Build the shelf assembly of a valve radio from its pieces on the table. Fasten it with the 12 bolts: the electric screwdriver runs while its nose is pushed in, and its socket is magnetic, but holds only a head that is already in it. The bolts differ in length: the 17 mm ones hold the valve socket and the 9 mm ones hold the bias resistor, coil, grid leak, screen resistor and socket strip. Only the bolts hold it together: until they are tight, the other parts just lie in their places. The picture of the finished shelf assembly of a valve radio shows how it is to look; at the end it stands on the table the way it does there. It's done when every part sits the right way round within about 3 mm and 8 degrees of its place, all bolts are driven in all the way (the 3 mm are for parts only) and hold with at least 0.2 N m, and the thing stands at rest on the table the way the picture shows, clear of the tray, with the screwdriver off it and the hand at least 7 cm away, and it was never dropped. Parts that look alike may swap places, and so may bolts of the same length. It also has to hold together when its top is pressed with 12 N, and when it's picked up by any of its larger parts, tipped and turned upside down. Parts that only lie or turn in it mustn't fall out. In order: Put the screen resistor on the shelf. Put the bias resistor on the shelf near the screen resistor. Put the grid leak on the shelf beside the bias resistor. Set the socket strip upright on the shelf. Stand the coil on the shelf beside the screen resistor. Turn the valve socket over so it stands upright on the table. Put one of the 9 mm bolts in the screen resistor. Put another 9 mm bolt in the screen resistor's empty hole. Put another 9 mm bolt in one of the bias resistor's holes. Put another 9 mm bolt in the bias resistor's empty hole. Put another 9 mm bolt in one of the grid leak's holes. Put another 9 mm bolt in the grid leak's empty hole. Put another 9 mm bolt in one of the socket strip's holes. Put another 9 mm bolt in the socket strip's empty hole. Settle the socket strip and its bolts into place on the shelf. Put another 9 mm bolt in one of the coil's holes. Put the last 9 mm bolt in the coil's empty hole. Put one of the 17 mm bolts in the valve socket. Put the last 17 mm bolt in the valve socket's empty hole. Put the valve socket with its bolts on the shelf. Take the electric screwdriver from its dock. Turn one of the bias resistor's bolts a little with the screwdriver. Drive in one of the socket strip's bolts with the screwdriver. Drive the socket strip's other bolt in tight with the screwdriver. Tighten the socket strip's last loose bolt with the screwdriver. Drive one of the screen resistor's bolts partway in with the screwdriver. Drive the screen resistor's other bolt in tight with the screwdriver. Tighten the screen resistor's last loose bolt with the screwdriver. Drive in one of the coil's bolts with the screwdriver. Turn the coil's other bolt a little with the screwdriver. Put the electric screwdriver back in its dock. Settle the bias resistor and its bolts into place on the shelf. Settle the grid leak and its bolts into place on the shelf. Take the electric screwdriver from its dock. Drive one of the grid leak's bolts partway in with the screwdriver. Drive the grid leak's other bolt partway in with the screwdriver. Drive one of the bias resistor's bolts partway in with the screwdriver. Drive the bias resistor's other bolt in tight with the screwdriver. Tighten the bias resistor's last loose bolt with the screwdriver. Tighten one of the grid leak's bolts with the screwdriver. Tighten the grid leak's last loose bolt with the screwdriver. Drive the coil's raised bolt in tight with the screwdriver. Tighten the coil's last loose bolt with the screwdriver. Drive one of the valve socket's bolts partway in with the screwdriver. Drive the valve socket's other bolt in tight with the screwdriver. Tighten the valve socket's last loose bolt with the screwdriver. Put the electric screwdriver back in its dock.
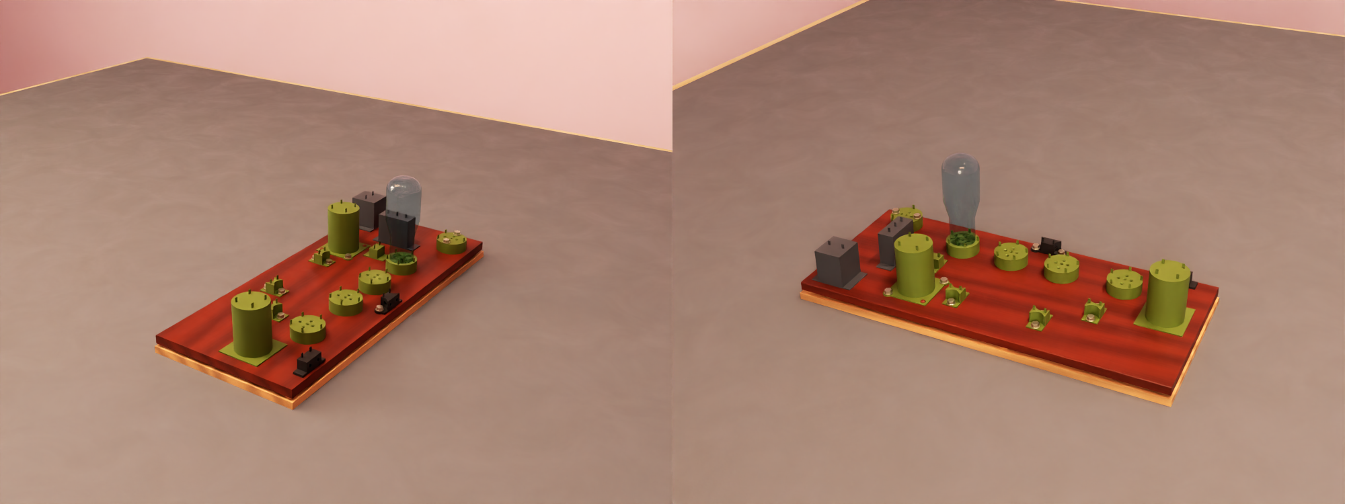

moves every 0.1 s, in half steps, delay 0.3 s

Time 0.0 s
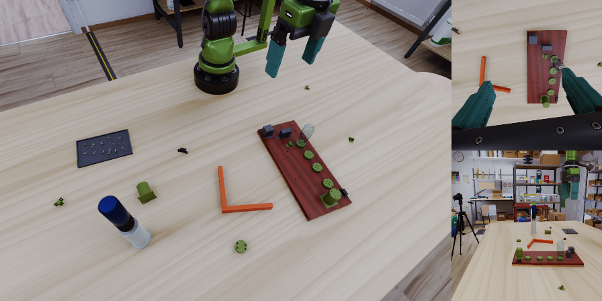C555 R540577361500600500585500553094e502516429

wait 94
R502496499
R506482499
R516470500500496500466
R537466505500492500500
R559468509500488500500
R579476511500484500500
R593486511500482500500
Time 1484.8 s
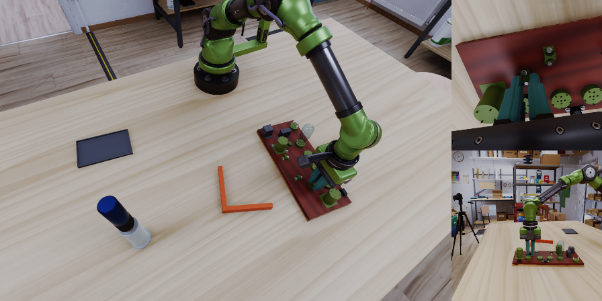C555 R572642324500600500462500592012e528549377

hold
hold
hold
hold
hold
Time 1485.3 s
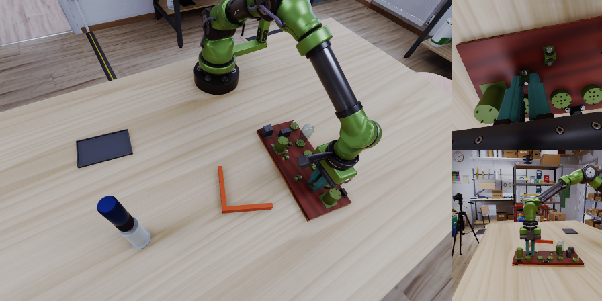C555 R572642324500600500462500592012e528549377

hold
hold
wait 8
R501500502
hold
hold
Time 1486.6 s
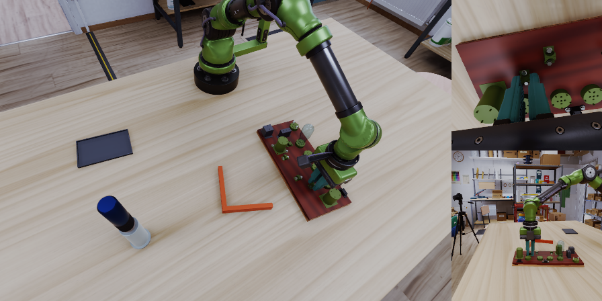C555 R572642324500600500462500592012e528549377

R500502500
hold
hold
hold
R500502500
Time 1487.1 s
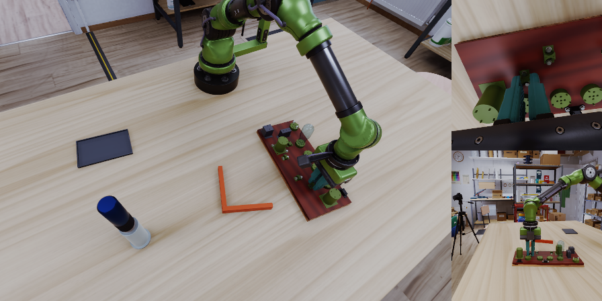C555 R572642325500600500462500592012e528549378

hold
hold
hold
hold
hold
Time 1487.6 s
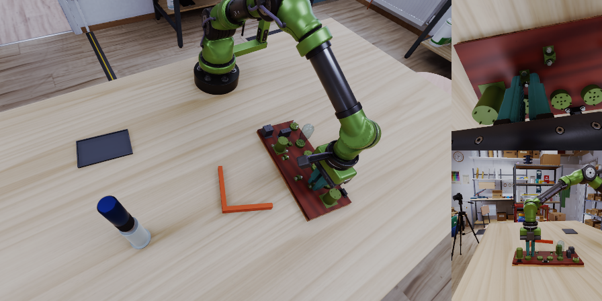C555 R572643325500600500462500592012e528549377

hold
hold
hold
hold
hold
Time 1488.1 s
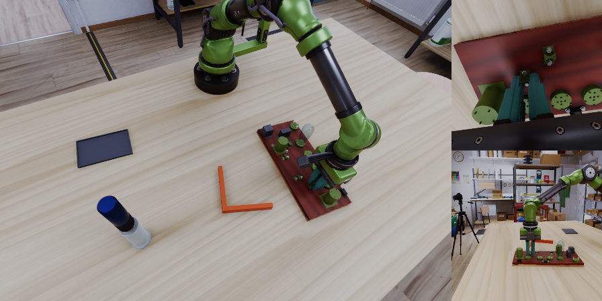C555 R572643325500600500462500592012e528549377

hold
hold
hold
hold
hold
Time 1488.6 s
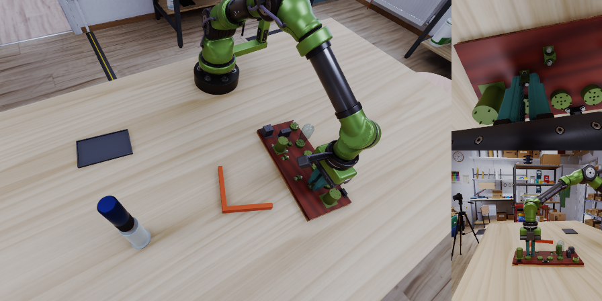C555 R572642325500600500462500592012e528549377

hold
hold
hold
hold
hold
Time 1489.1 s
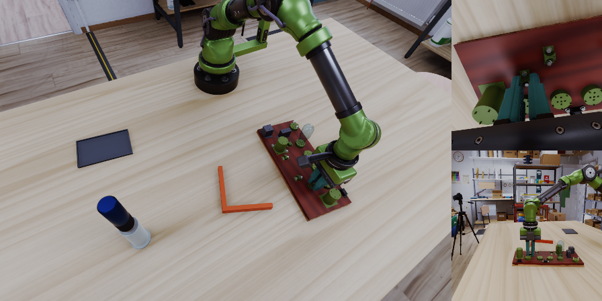C555 R572642325500600500462500592012e528549377

hold
hold
hold
hold
hold
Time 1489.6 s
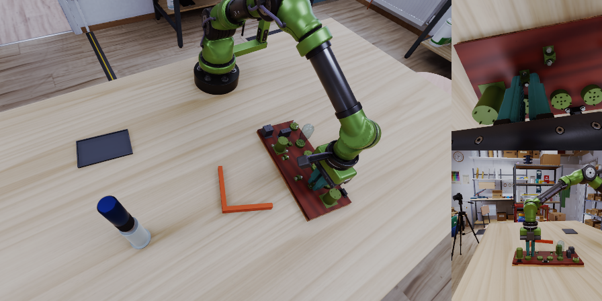C555 R572642325500600500462500592012e528549377

hold
hold
hold
hold
hold
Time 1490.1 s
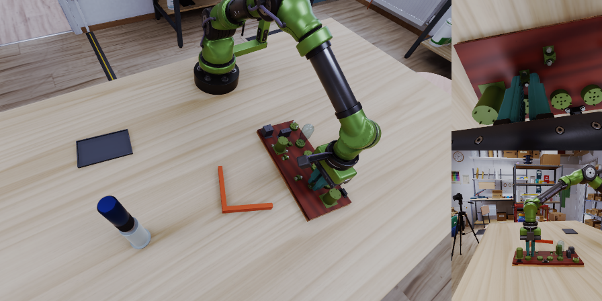C555 R572642325500600500462500592012e528549377

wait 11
R500500500500500500515
R500500500500500500508
hold
hold
hold
hold
R500500500500500500506
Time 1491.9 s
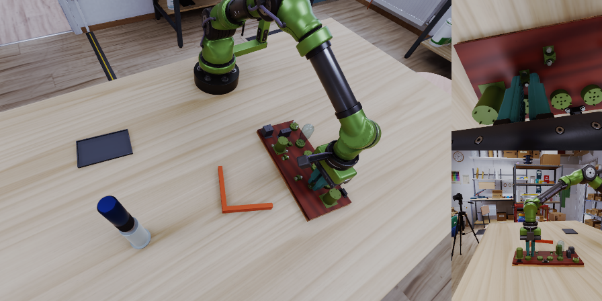C555 R572642325500600500462500592014e528549377

R500498500
R500494500
R500490500
R500486500
R500490500
hold
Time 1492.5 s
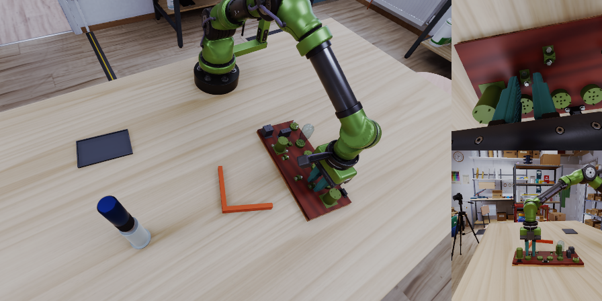C555 R572642325500600500462500592020e528549378

hold
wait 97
R497494499
R496482500498500501500
R489466497497500504500
R477452492498500505500
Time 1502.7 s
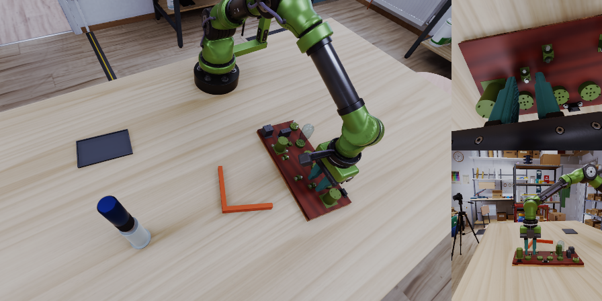C555 R572640325500600500462500592026e528548378

R462442489498500508500
R448434485495500512500
R438434479494500515532
R429440475493500517500
R424450473493500517500
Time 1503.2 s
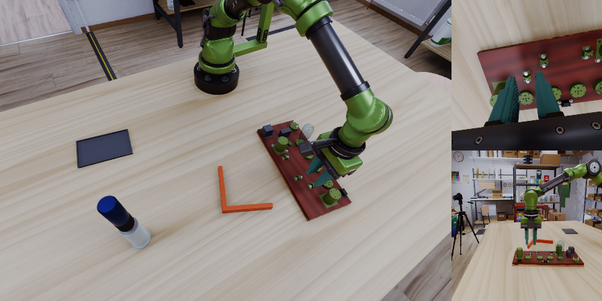C555 R566628323495600498462500592026e525543381

R417460470492502518500
R413470470491502521500
R411480471492500523500
R410486469491500521500
R407492467491500521500
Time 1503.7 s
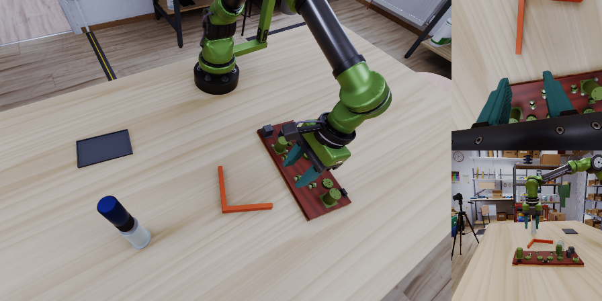C555 R545614315479597491462501593053e521537386

R407494467491500521500
R407496467491500521500
R407496464491500521500
R407498464492500523500
R408502466492500523500
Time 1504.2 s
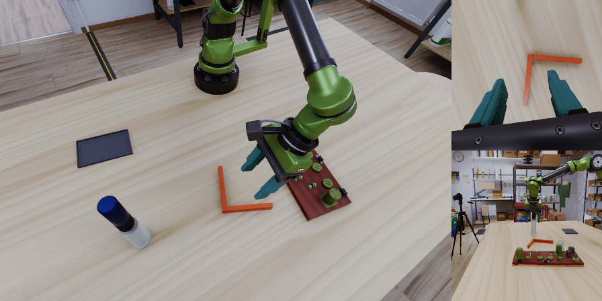C555 R520611307460590483462501592058e517535386

R408504468491500521500
R409508470491500521500
R409514472491500521500
R409518472491500521500
R412520468490500519500
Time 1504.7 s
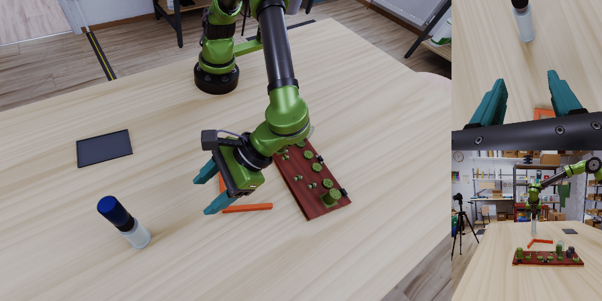C555 R495611298443579476462500592058e514537383

R419520469493500515500
R430512472495500512500
R445506478
R455502484499500503500
R467500486
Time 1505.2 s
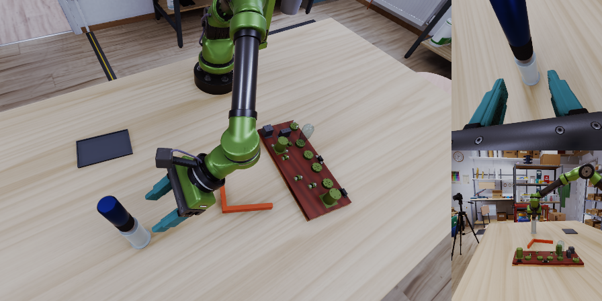C555 R471616290431566472462500593058e512543377

R479500491
R490500494
hold
R500500500
hold
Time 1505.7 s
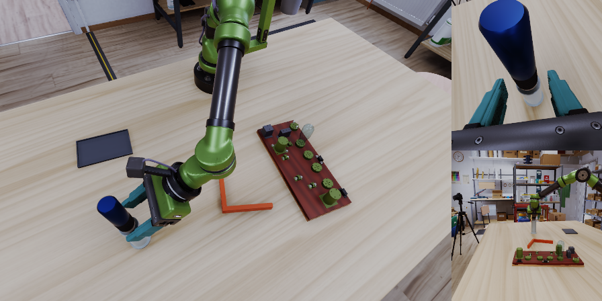C555 R462617286430565471462500593058e508546373

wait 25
R495500498
R480498493501500497500
R471498489502500495500
R479498491
R491500496500500500460
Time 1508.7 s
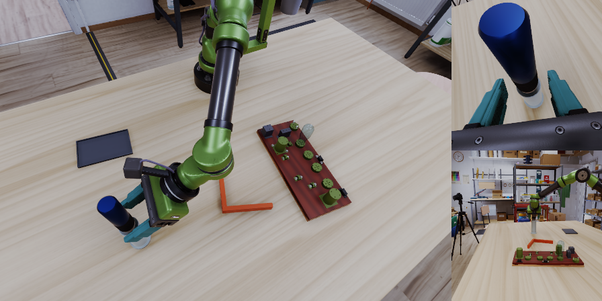C555 R461617286430565471462500592058e507546373

R496500497500500500460
R497500499500500500460
R500500500500500500460
R500500500500500500460
hold
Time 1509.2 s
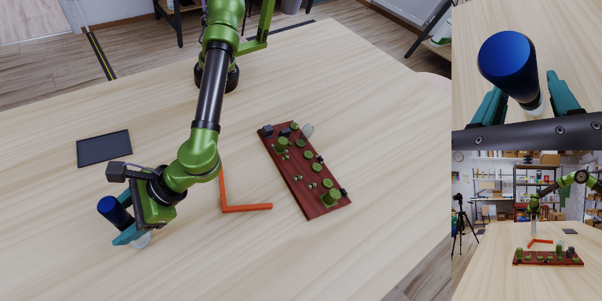C555 R457616284431567472462500593048e504548372

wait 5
Re512500500
hold
hold
hold
hold
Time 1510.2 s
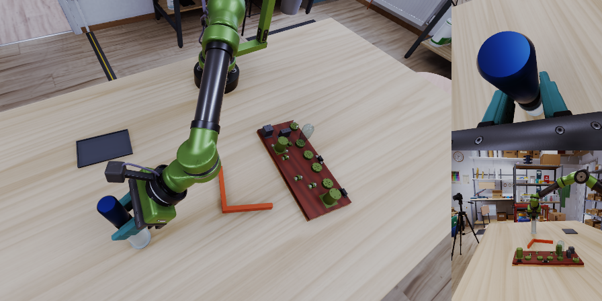C555 R456617284431567472462500593037e505548372

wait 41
R500498500
R501486502
R501470502
R500448500
R500430500
R500416500
R503406501
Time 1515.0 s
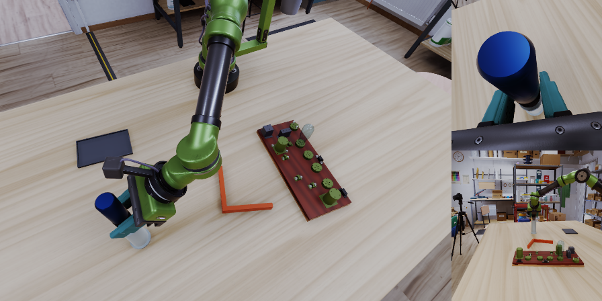C555 R457613284431567472462500593037e505547372

R515408506498498501500
R531420511
R555438518501496502500
R575456525501494502500
R588472532500494500500
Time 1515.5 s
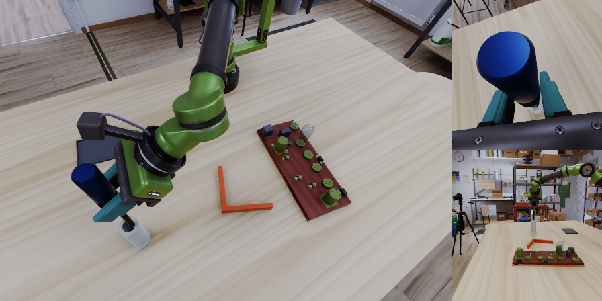C555 R459590285431567471461501592037e504540378

R590480535500494500500
R592486534500494500500
R592492532500494500500
R593496529500494500500
R593496529500492500500
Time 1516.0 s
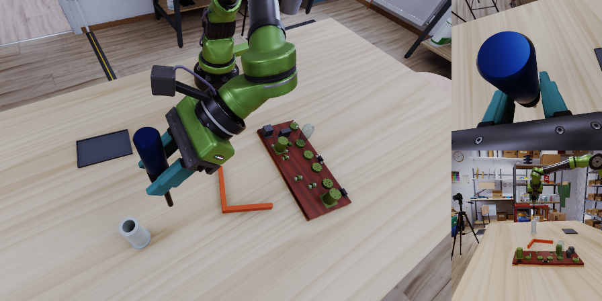C555 R480580293433566467456500590037e512532388

R590496531500492500500
R588498532500494500500
R591500533500494500500
R593500533501494502500
R593504533501494502500
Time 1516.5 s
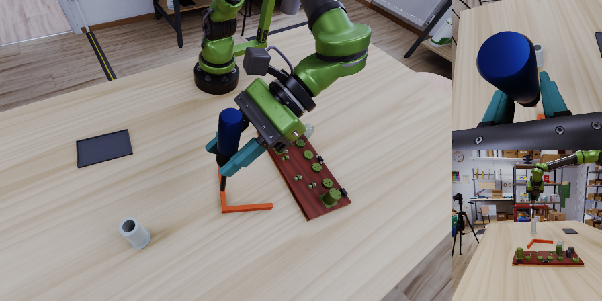C555 R505579301435566462450501587037e519529396

R591510533500492500500
R589516533500492500500
R587522534500494500500
R586534533500494500500
R583544532500494500500
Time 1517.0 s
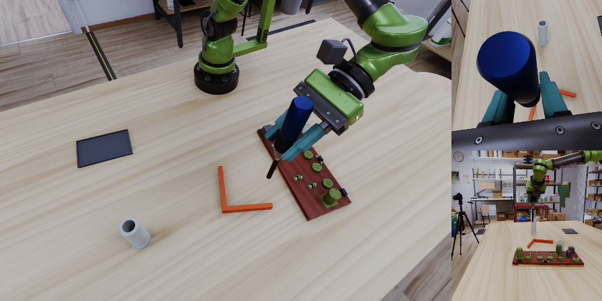C555 R530581310437565458445500583037e527529400

R575552529500494500500
R566558525500494500500e529524491
R556560519
R543554513500496500500
R533544510
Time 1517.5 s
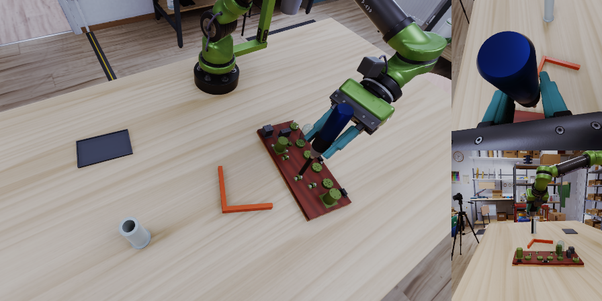C555 R552592318439565454440500580037e537534401

R520536507
R512526505
R506518503
R504508503
hold
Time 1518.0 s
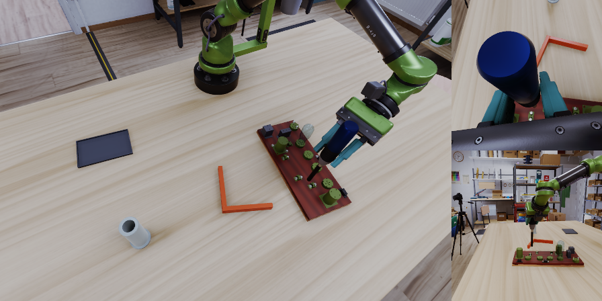C555 R562605321440565453438500579037e543540399

hold
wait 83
R502500499
R508504498
R511510496
R514514497
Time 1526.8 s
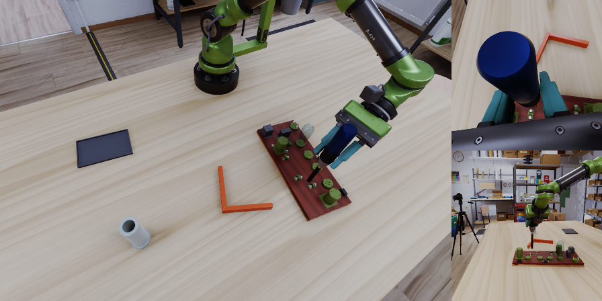C555 R562607322440565453438500579037e544541399

R513514495
R508514498
R504512498
R500508500
R500502500
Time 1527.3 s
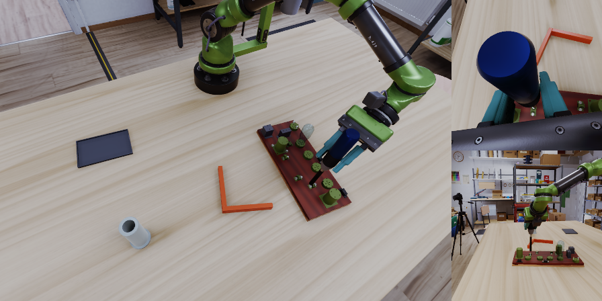C555 R565610321440565453438500579037e546544397

R500500500
R503500501
R501502502
R500502500
R500502500
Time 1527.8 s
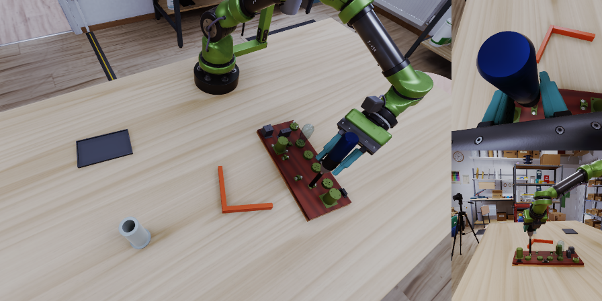C555 R566612321440565453438500579037e547545397

R500504500
hold
hold
R500506500
hold
